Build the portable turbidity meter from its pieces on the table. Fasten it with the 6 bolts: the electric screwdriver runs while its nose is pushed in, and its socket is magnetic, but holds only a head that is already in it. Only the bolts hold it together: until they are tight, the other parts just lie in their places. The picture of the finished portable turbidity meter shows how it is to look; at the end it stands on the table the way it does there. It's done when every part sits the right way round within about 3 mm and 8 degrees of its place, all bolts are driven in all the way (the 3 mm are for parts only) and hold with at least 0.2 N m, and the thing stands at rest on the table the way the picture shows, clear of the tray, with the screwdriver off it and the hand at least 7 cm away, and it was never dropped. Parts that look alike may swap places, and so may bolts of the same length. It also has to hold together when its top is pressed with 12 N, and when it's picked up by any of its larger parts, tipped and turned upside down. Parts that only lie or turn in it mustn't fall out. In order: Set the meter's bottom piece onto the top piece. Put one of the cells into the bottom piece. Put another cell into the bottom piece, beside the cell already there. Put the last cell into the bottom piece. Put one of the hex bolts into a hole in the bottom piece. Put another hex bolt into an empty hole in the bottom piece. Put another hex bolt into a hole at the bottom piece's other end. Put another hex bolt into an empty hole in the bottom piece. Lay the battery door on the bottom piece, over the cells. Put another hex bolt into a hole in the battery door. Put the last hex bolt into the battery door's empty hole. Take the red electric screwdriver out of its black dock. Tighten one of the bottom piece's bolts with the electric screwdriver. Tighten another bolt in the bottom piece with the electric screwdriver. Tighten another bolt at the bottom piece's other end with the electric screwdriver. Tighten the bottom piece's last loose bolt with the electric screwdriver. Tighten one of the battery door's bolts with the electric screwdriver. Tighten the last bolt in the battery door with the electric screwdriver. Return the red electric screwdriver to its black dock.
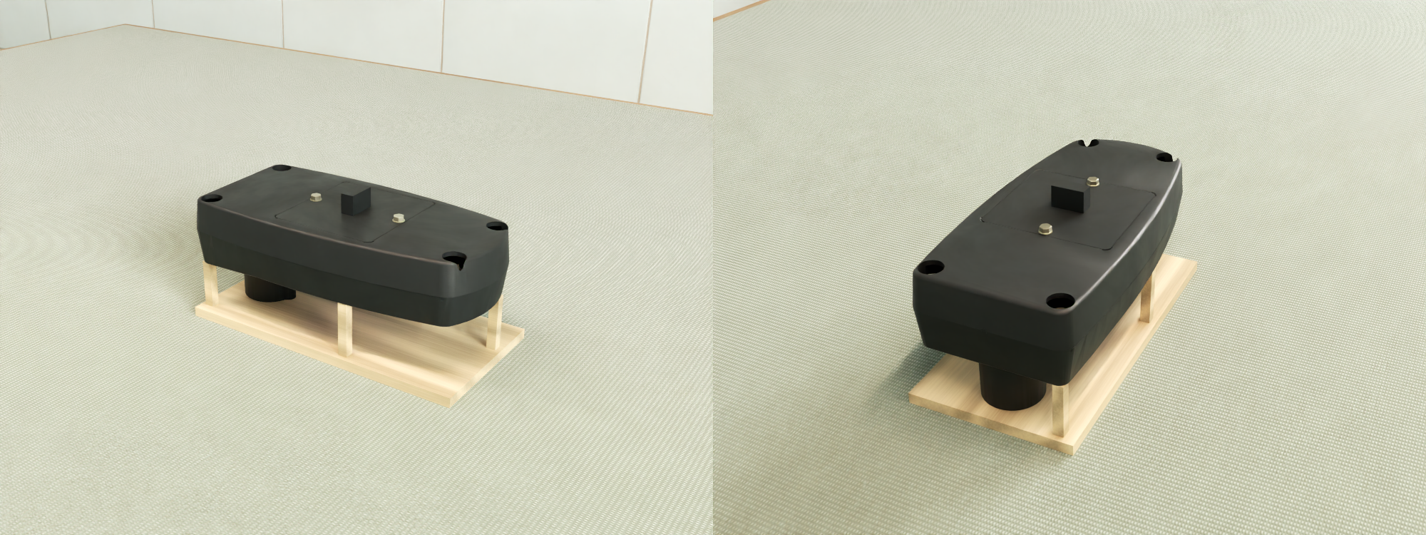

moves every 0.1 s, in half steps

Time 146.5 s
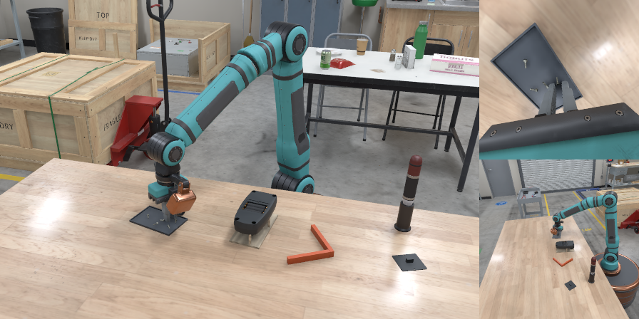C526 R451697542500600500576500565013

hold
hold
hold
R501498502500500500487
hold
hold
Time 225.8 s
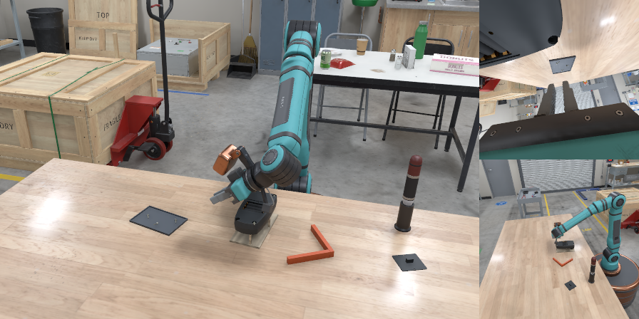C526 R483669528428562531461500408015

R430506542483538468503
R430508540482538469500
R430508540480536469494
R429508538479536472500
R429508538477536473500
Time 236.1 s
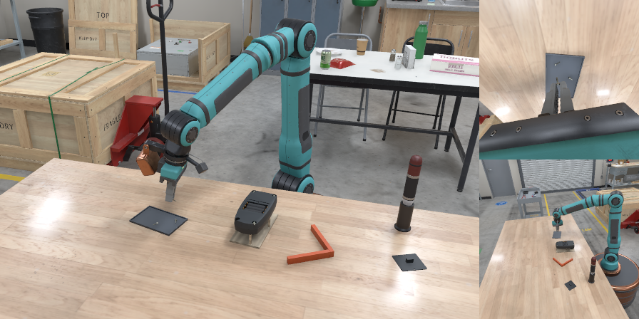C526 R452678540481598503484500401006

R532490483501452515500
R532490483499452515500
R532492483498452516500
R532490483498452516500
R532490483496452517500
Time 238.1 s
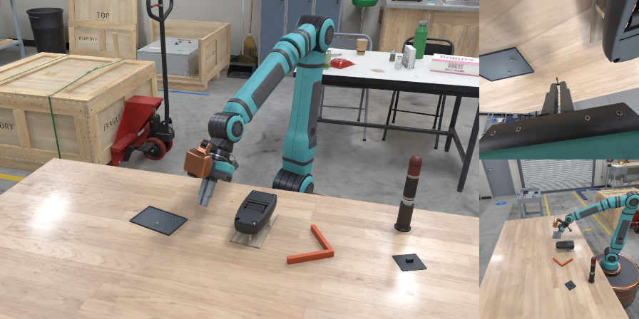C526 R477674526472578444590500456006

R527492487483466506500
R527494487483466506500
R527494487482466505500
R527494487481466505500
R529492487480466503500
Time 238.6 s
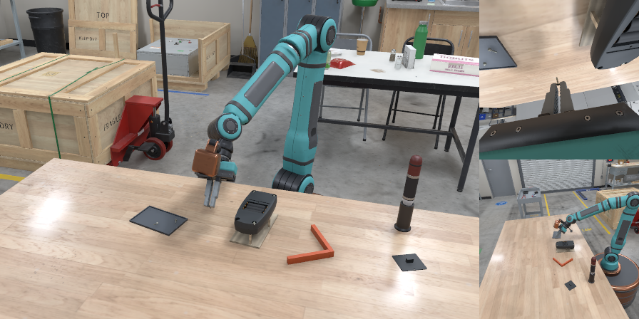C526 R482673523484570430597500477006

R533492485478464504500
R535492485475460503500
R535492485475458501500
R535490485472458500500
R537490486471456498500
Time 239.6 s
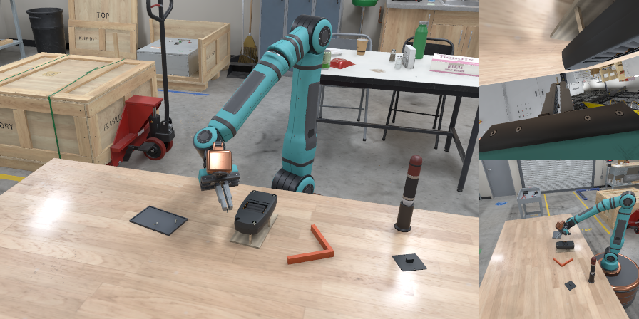C526 R495671517528541413595500531006

R534494493470460488500
R530494495471462485500
R528496496473466487500
R523500498478472487500
R516510498486482490500
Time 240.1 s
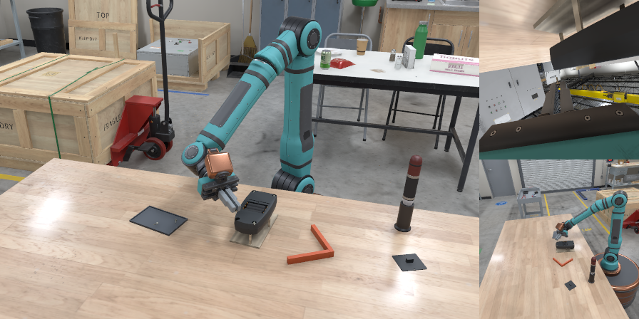C526 R501671516551522417585500553006

R511514500492488495500
R506512500
hold
hold
hold
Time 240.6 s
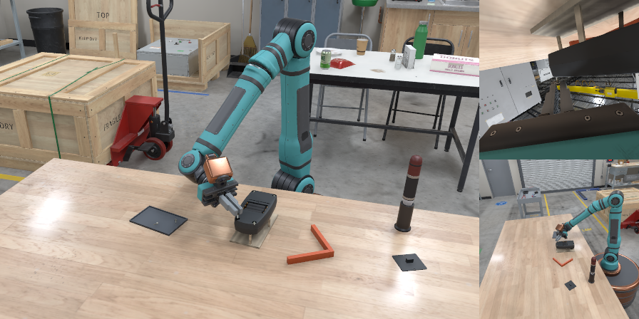C526 R502673516556518419582500557006

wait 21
R503502503
R501508504500502500500
R501512504
R501512502
R501510502
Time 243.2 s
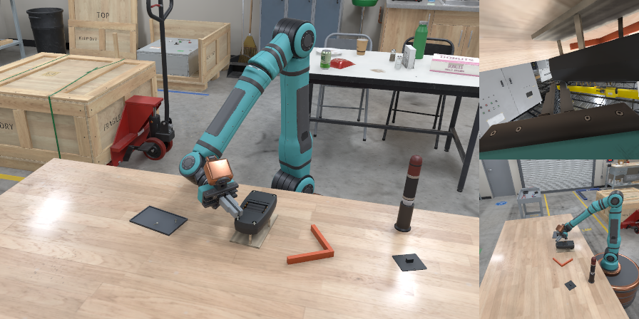C526 R502675516555518419583500556006

R503506501
R503504501
hold
hold
hold
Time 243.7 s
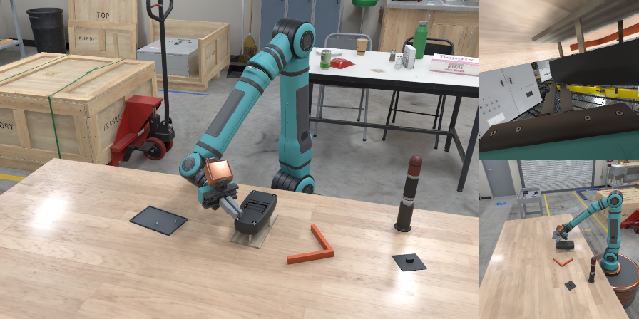C526 R502676516555517419583500556006

hold
hold
hold
R501500502
hold
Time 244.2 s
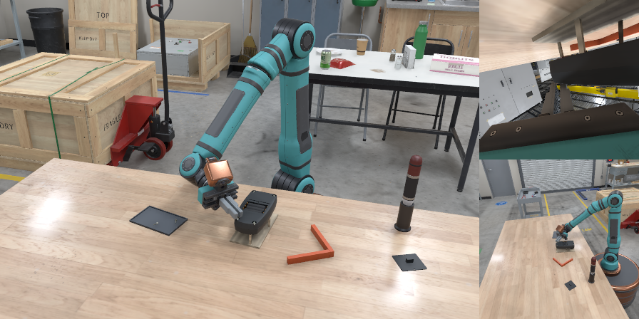C526 R502676516555517419583500556006

hold
R500502500
hold
R502502499
hold
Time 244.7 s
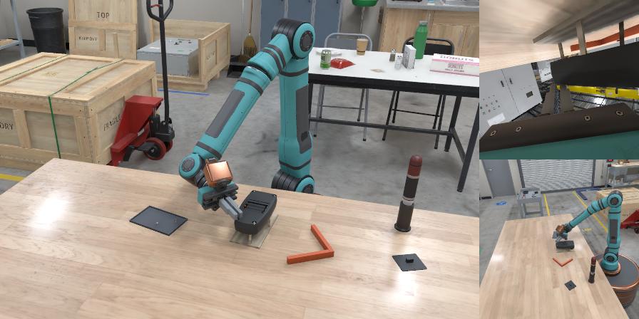C526 R502676516555518419583500556006

R503498503
hold
hold
hold
hold
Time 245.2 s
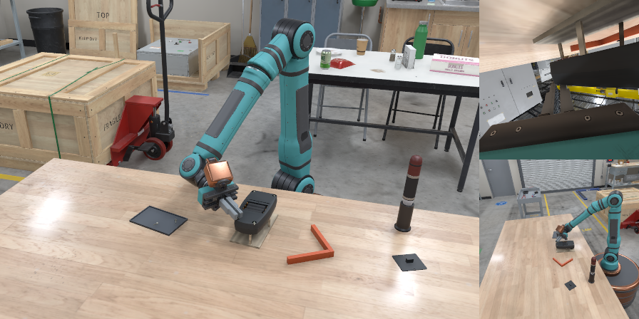C526 R502676516555518419583500556006

hold
hold
hold
hold
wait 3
R503498501500500500514
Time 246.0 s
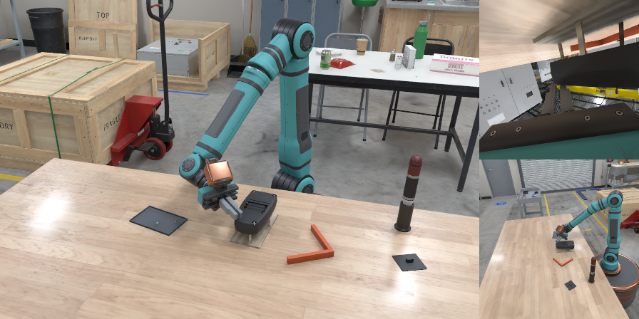C526 R502676516555518419583500556006

R503498501500500500505
hold
hold
R501498502
hold
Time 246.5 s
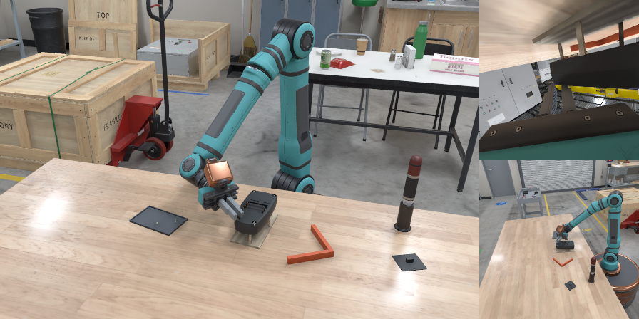C526 R502677516555518419583500556011

hold
hold
hold
hold
hold
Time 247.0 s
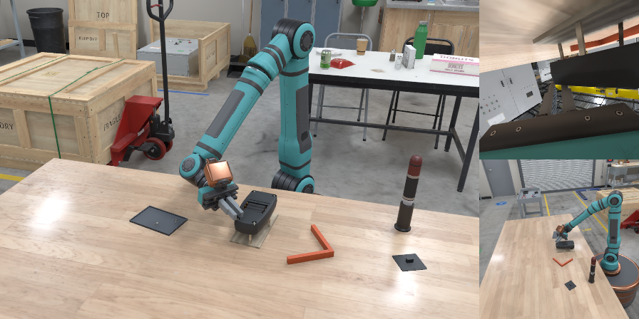C526 R502677516555518419583500556011

hold
hold
hold
hold
hold
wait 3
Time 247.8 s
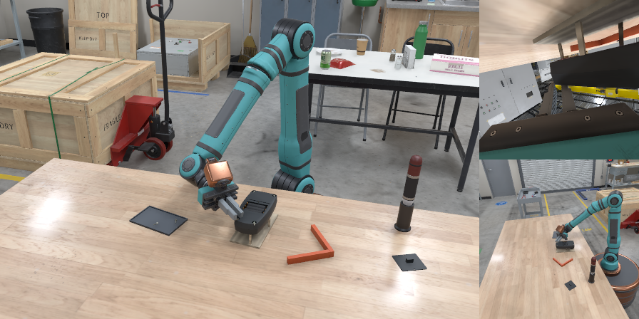C526 R502677516555518419583500556011

hold
hold
hold
hold
hold
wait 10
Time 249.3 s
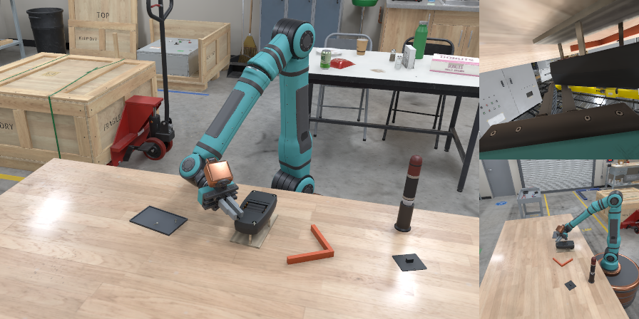C526 R502677516555518419583500556011

hold
hold
hold
hold
hold
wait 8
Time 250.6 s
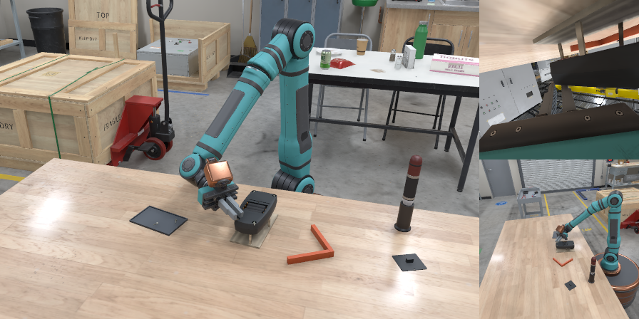C526 R502677516555518419583500556011

hold
hold
hold
hold
hold
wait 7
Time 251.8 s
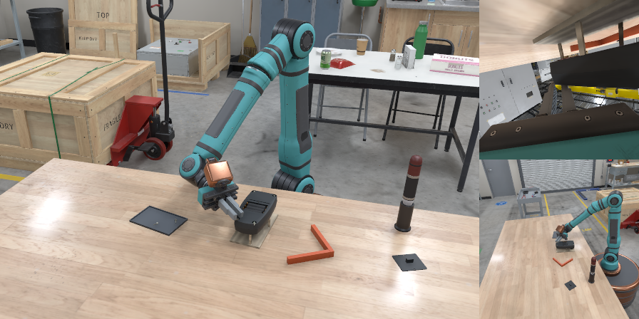C526 R502677516555518419583500556011

hold
hold
hold
hold
hold
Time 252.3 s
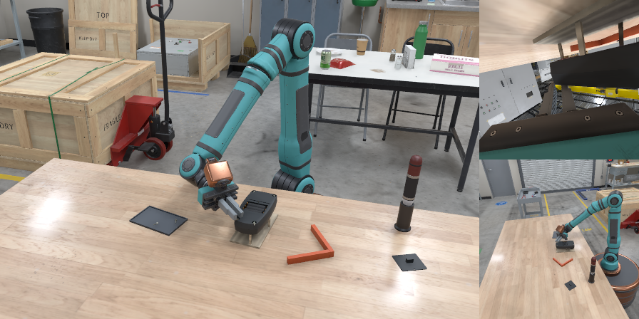C526 R502677516555518419583500556011

hold
hold
hold
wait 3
R503494501
R502474499
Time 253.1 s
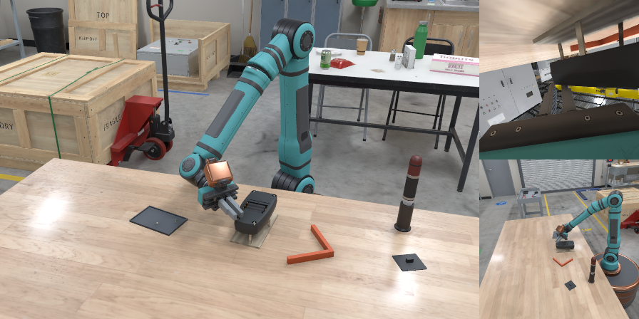C526 R502676516555518419583500556011

R508452499503498501500
R525442497508494503500
R547444495512488510500
R573456489518480514500
R591466487523476521500
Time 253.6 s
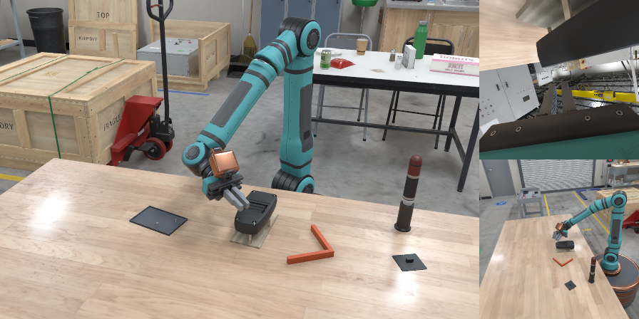C526 R508668515559524423580500561011

R608476485528472523500
R616484484529470525515
R620490482528468528500
R620494482527468531500
R621496481525468531500
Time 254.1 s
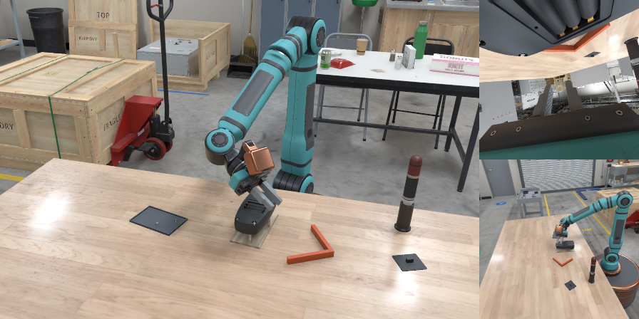C526 R529665511566548442566500575026

R622498483525468533500
R622500483524468534500
R621502481522468535500
R621504481520468535500
R621506481518468536500
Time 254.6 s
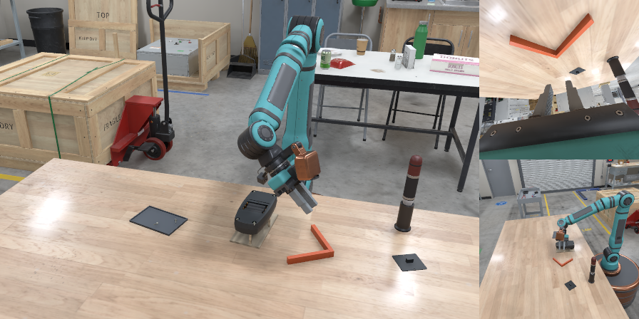C526 R553666508562571466548500588026

R619508480516468537500
R619510480515468535500
R618512478514468536500
R616514477512468536500
R615518475511468539500
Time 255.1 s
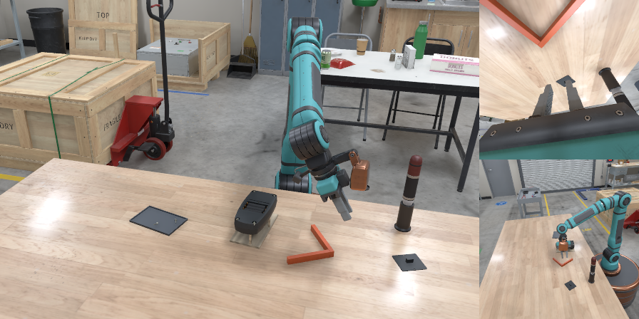C526 R576668503547587486528500596026

R613518476509468540500
R613522476506468538500
R613526476504468539500
R610532475502468540500
R606538475502468538500
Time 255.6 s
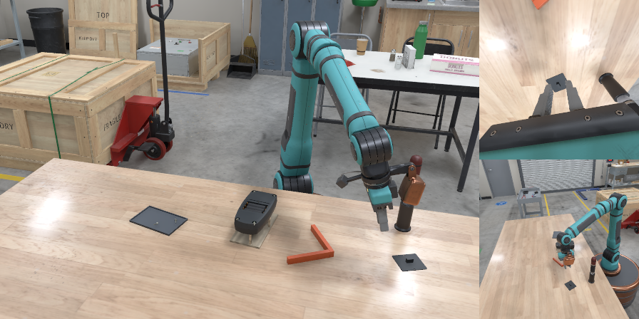C526 R599673498523597498506500600026

R598548476499470537500
R586554478499474532500
R568560483497480527500
R549560488498484518500
R528556494498490511500
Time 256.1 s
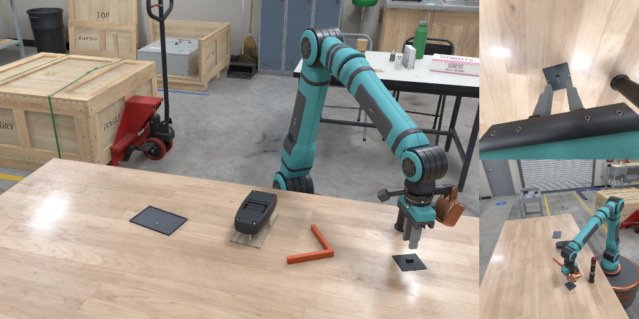C526 R615684494502600500489500599026

R514544497
R504528500
hold
hold
hold
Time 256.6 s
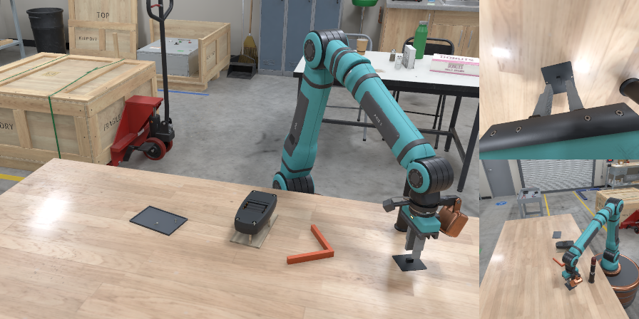C526 R617691494499600500487500599026

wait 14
R499498503
R499506503
R496516501
R496524501
R496526501
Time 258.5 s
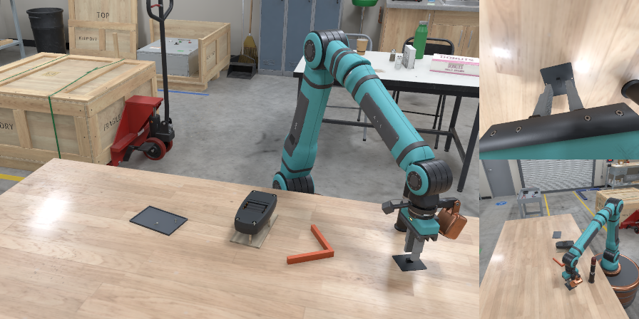C526 R616693494499600500487500599026

R499524503
R499518503499500498500
R499512503
R499508503
hold
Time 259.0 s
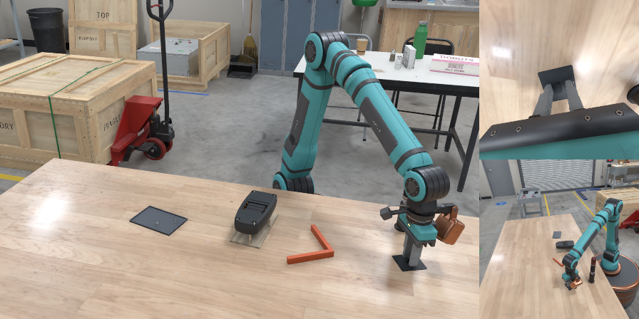C526 R616697494500600500487500599026

R499500503500500500474
hold
R498498501
hold
hold
hold
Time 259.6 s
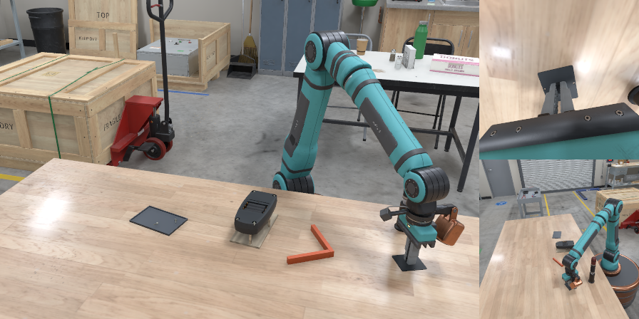C526 R616697494500600500487500599006

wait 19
R499484503
R499462503
R486434508500502500500
R465412515500504500500
R437404526500510500500
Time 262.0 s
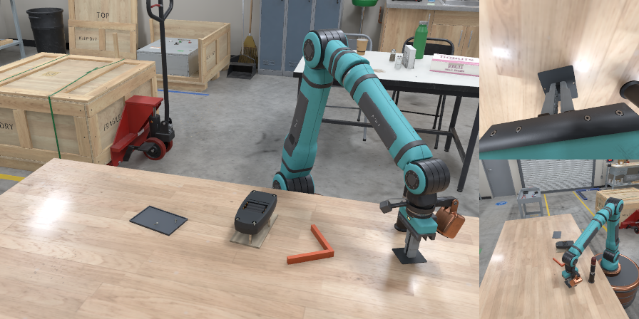C526 R614690494500600500488500599006

R412410538501514502500
R393426545501516502500
R380442550501516502500
R374454552503518501500
R373462553503518501500
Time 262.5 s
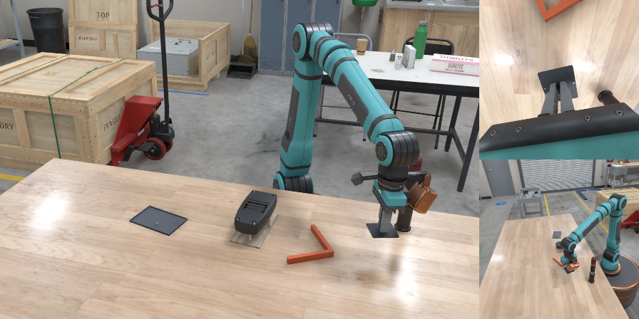C526 R595676502500600500498500600006

R371470554503518503500
R368476553501518504500
R366480553501518504500
R366484553501520504500
R367486555501520504500
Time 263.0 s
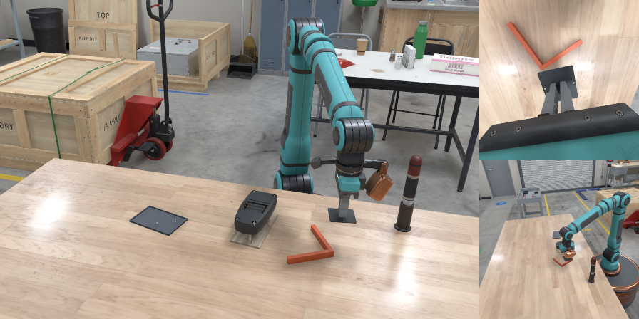C526 R569671512499600502510499599006

R367488555501518504500
R367490555501518502500
R365494556501518502500
R366496558501520504500
R367500555503520503500
